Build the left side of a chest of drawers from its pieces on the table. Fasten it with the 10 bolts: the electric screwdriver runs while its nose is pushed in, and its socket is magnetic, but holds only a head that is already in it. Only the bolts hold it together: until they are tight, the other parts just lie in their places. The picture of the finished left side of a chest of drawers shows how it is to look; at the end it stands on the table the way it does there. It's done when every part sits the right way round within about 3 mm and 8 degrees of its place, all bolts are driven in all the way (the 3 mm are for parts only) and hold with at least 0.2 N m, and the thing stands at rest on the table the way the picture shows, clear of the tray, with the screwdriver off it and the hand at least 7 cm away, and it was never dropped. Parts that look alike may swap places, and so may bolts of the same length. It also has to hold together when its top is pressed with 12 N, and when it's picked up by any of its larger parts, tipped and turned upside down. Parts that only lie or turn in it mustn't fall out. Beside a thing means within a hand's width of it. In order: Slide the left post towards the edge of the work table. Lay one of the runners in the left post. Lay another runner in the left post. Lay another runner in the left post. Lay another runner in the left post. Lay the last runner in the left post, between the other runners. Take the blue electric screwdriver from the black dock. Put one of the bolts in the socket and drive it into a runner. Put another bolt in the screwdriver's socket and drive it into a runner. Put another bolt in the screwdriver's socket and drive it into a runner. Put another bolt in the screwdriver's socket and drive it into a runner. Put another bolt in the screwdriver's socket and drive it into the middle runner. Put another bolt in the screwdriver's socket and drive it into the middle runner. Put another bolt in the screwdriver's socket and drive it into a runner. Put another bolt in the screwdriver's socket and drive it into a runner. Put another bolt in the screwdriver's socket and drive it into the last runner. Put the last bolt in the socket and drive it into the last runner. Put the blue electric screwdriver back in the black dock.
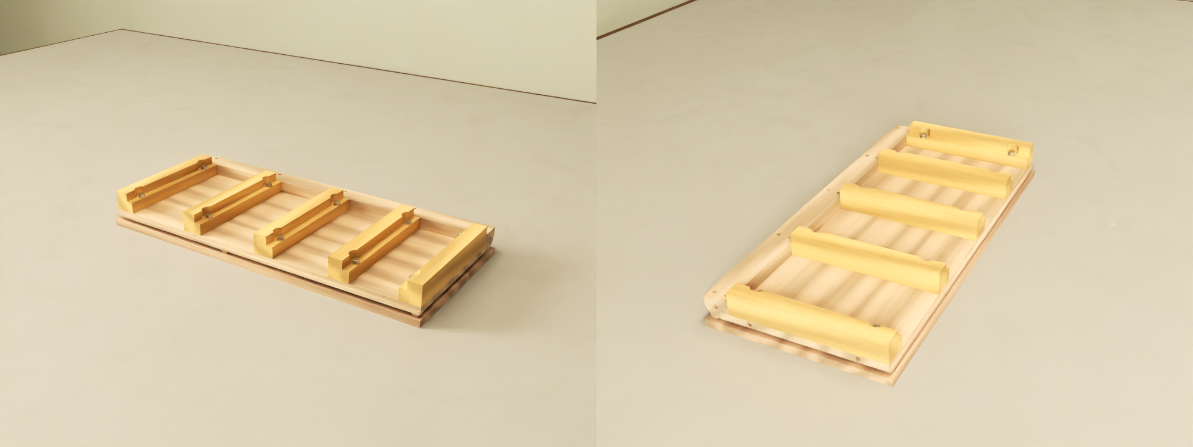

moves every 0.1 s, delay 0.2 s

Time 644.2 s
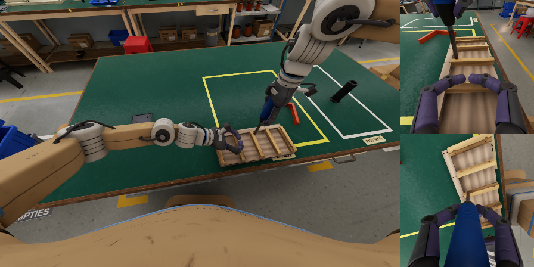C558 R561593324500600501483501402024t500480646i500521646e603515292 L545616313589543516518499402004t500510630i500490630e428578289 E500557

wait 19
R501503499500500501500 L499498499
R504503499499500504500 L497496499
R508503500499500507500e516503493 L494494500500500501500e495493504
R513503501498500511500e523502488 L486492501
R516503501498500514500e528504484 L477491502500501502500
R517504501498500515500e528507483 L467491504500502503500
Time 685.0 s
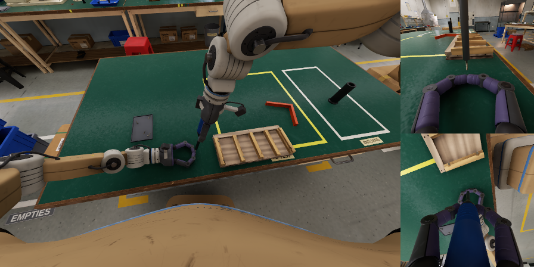C558 R505591307481598498483495402024t500480646i500521647e570511297 L499629306597519517517499401000t500506629i500495630e392582268 E500557

R514488498500500499500 L500495499
R524488497500500498500 L499494499t500498499
R535489496501500497500 L499492499t500500499i500501499
R542493495501500496500e529487492 L503489498t500504500i500497500
R545495496500500495500e530485489 L509487499t500504501i500496501
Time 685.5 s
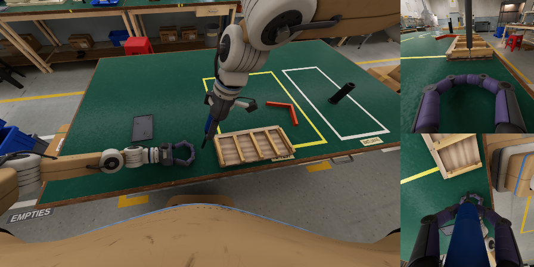C558 R515586306484599499483496402024t500480646i500521647e579508296 L498627305597519517517499401000t500506629i500495630e391581267 E500557

R547497496500500495500 L517484499i500496501
R549497496501500495500 L525482500500500501500
R550497496501500495500e533494486 L532482500500500502500
R549496496500500495500e530488482 L537486499499500503500
R547496495500499495500 L540489500499500505500
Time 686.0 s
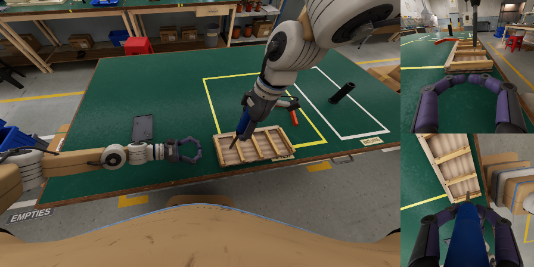C558 R541585304492600501482499402024t500480646i500521646e597502289 L509619305596521517517499401003t500510630i500491631e394581272 E500557

R546497494500500495500e528494481 L541492499499500507500
R539500495500500496500e521493482 L541496499499499508500
R530502496500500497500 L542497499499499509500
R519505497e508500495 L540497499499499509500e540494520
R509507498500500498500 L536498498499499508500
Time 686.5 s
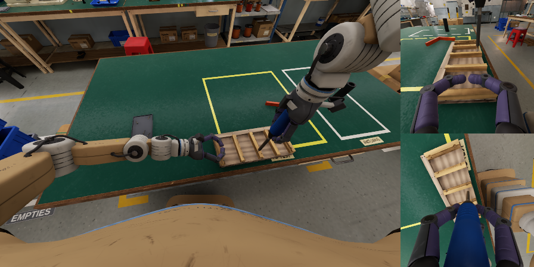C558 R563586302499600501483501402024t500480646i500521646e611499280 L531617306593533516518500402003t500510630i500490631e412582282 E500557

R503505499 L529500498499499506500
R500503499 L520503498499500505500
R499501499 L511503499
L503502500
L500501499
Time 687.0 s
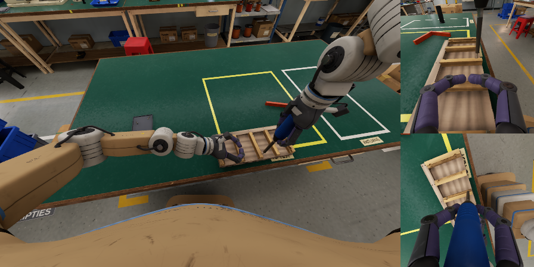C558 R566590302500600501483501402024t500480646i500521646e611500280 L545618306589543516518500402003t500510630i500490631e427581287 E500557

L499500499
R499497499
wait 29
R498498500
R497497501
R497497501
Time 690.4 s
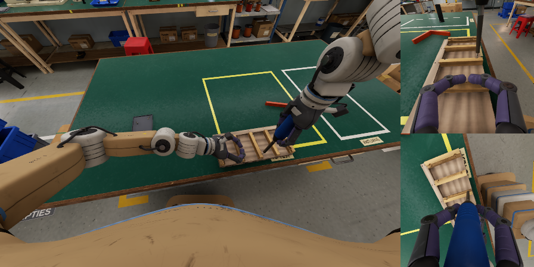C558 R565590302500600501483501402024t500480646i500521646e611501280 L545619306589543516518500402003t500510630i500490631e427581286 E500557

hold
hold
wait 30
R498498499
R498499499
R499499499
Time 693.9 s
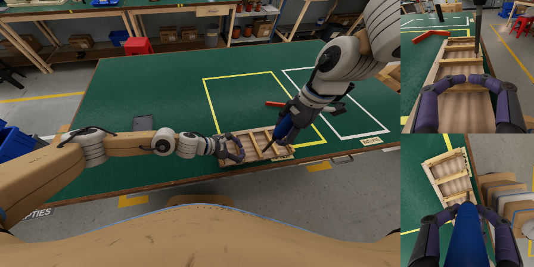C558 R565590303500600501483501402024t500480646i500521646e611500280 L545619306589543516518500402003t500510630i500490631e427581286 E500557

R499500499
R499500498
R499500499
R499501499
R499502499t500527487
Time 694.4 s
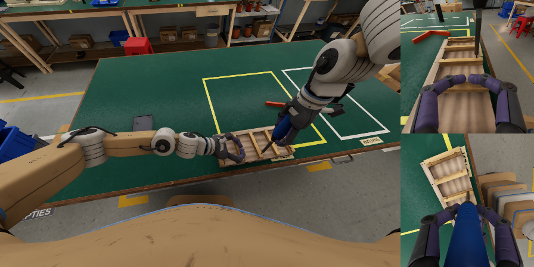C558 R565591303500600501483501402024t500480646i500521646e611501281 L546619306589543516518500402003t500510630i500490631e427581286 E500557

R500503499
R500503499
R500504499
hold
hold
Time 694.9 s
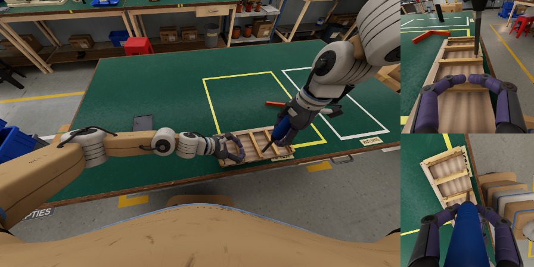C558 R565592303500600501483501401024t500480646i500521646e611502281 L546619306589543516518500402003t500510630i500490631e427581287 E500557

R500503498i500461478
Rt500527486
hold
hold
R500503498500500500500
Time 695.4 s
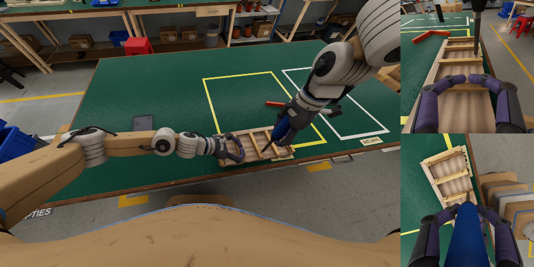C558 R565592303500600501483501401024t500480646i500521646e611502282 L546619306589543516518500402003t500510630i500490631e428581287 E500557

hold
hold
hold
hold
R500502498
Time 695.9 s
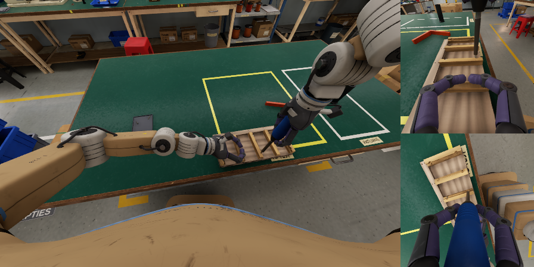C558 R565592303500600501483501401024t500480646i500521646e611502281 L546619306589543516518500402003t500510630i500490631e427581287 E500557

R500499498
R500496498
R500495498
R499495498
R499494498
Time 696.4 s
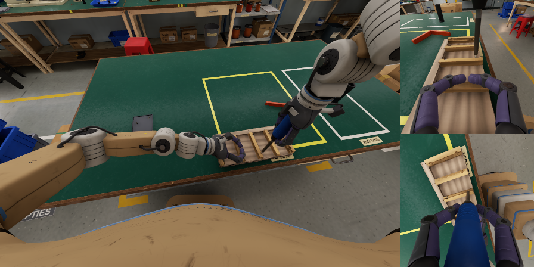C558 R565591303500600501483501401024t500480646i500521647e611501281 L546619306589543516518500402003t500510630i500490631e427581286 E500557

R498493498
hold
R499497499
hold
hold
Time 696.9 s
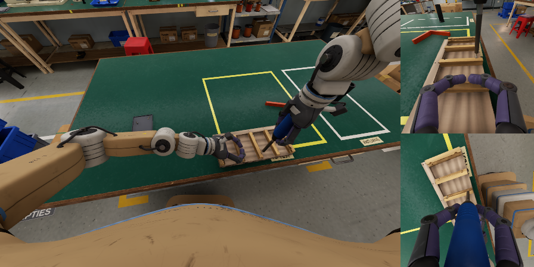C558 R565589303500600501483501401024t500480646i500521647e611500280 L545619306589543516518500402003t500510630i500490631e427581286 E500557

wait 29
R499498498
R500499498
R500500498
R499500499
R498500499
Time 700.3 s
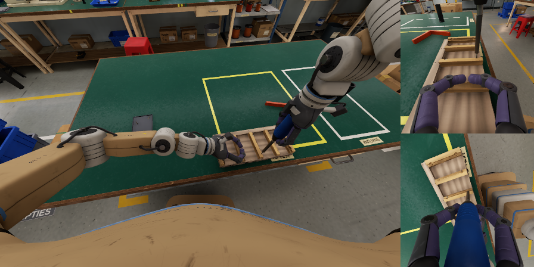C558 R565590302500600501483501401024t500480646i500521647e611501280 L545619306589543516518500402003t500510630i500490631e427581286 E500557

R499500499
R499501499
R499501499
R499501499
R499501499
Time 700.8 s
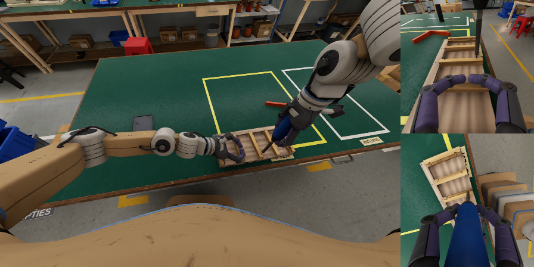C558 R565591303500600501483501401024t500480646i500521647e611502281 L545619306589543516518500402003t500510630i500490631e427581286 E500557

R499501499
R499500499
R499499499
hold
hold
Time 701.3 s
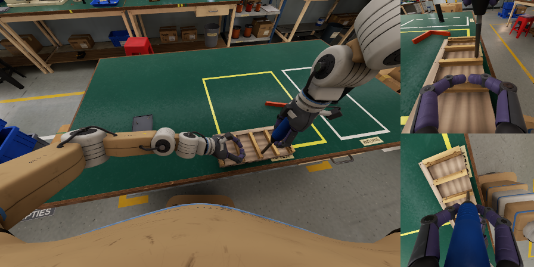C558 R565593303500600501483501401024t500480646i500521647e611503282 L545619306589543516518500402003t500510630i500490631e427581286 E500557

hold
hold
hold
hold
hold
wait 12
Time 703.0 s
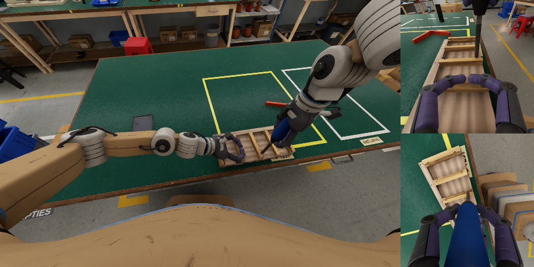C558 R565593303500600501483501401024t500480646i500521647e611503282 L545619306589543516518500402003t500510630i500490631e427581286 E500557

hold
hold
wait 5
R499498499
R499500499
R499504499
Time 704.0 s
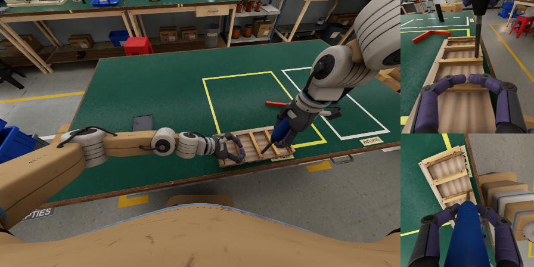C558 R565593303500600501483501401024t500480646i500521647e611503282 L545619306589543516518500402003t500510630i500490631e427581286 E500557

R499505499
R499506499
R499504499
R500502499
hold
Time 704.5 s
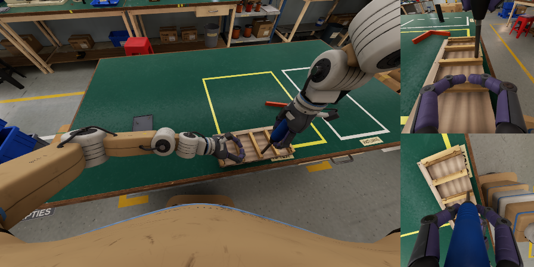C558 R565595303500600501483501401024t500480646i500521646e611504283 L546619306589543516518500402003t500510630i500490631e427581287 E500557

hold
hold
hold
hold
R499503499
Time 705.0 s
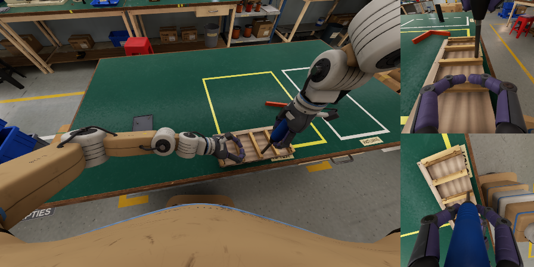C558 R565595303500600501483501401024t500480646i500521646e611504283 L546619306589543516518500402003t500510630i500490631e427581287 E500557

hold
hold
hold
hold
hold
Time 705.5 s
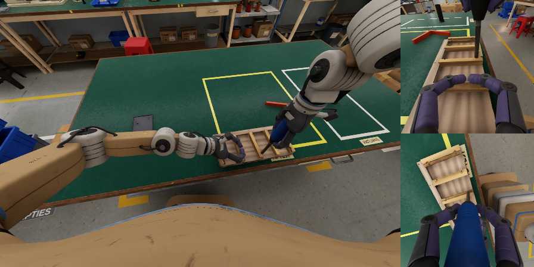C558 R565595303500600501483501401024t500480646i500521646e611504283 L546619306589543516518500402003t500510630i500490631e427581287 E500557

hold
hold
hold
R500503498
hold
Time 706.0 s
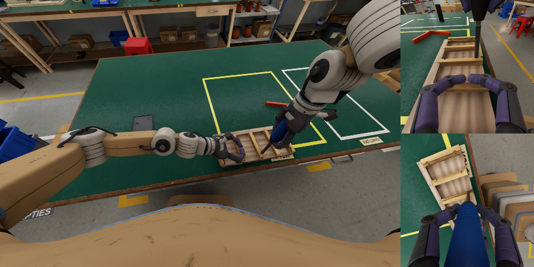C558 R565595303500600501483501401024t500480646i500521646e611504283 L546619306589543516518500402003t500510630i500490631e427581287 E500557

hold
hold
hold
hold
R499503499
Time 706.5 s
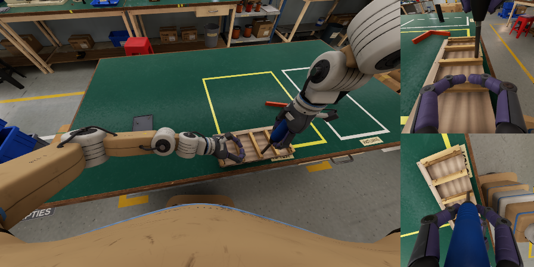C558 R565595303500600501483501401024t500480646i500521646e611504283 L546619306589543516518500402003t500510630i500490631e427581287 E500557

hold
hold
hold
hold
hold
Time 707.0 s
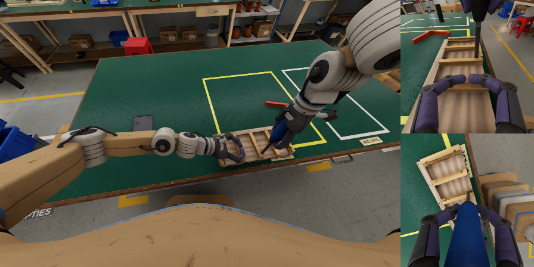C558 R565595303500600501483501401024t500480646i500521646e611504283 L546619306589543516518500402003t500510630i500490631e427581287 E500557

hold
hold
R500503499
hold
hold
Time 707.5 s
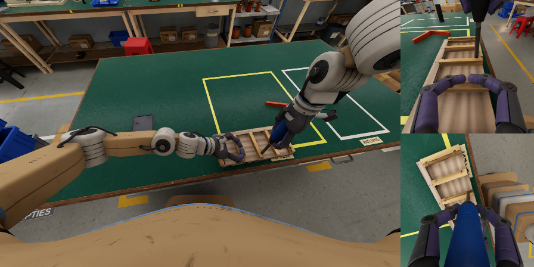C558 R565595303500600501483501401024t500480646i500521646e611504283 L546619306589543516518500402003t500510630i500490631e427581287 E500557

hold
hold
R499503498
hold
hold
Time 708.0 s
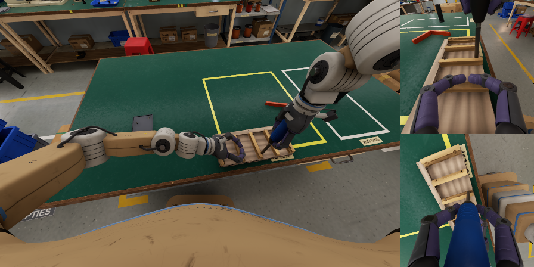C558 R565596303500600501483501401024t500480646i500521646e611505283 L546619306589543516518500402003t500510630i500490631e427581287 E500557

hold
hold
hold
hold
R500503499
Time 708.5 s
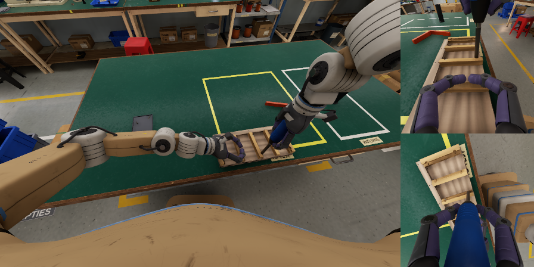C558 R565596303500600501483501401024t500480646i500521646e611505283 L546619306589543516518500402003t500510630i500490631e427581287 E500557

hold
hold
hold
hold
hold
